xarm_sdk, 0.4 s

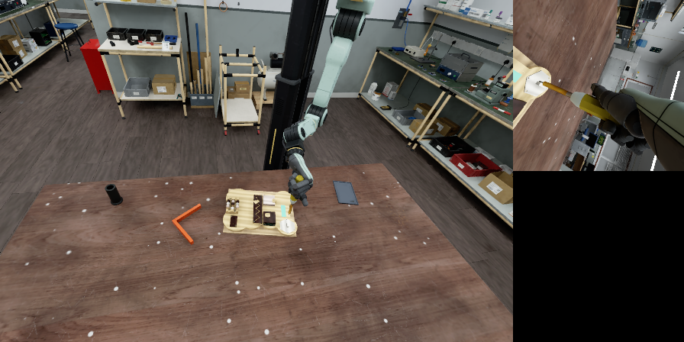R 235 -682 965, -8 -92 -40, 100 -4 -9, 0, tips 80 114 95, 28 41 84, 7 39 70, -16 38 59. Base. Camera 407 -1215 1592, -37 64 -68, 82 57 9
arm.set_servo_cartesian([235.5, -682.2, 965.3, -167.8, 66.1, 98.6])
arm.set_gripper_position(0)
arm.move_thumb(80.5, 114.2, 94.9)
arm.move_index(28.0, 40.7, 84.4)
arm.move_middle(6.6, 38.5, 69.7)
arm.move_ring(-16.3, 38.0, 59.3)
base.move(0.0, 0.0, 0.0)

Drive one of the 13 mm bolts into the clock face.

arm.set_servo_cartesian([234.8, -684.2, 947.8, -167.7, 66.6, 99.2])
arm.move_thumb(78.7, 114.0, 95.6)
arm.move_index(28.3, 40.9, 81.9)
arm.move_middle(6.4, 42.4, 68.5)
arm.move_ring(-15.9, 41.8, 58.5)
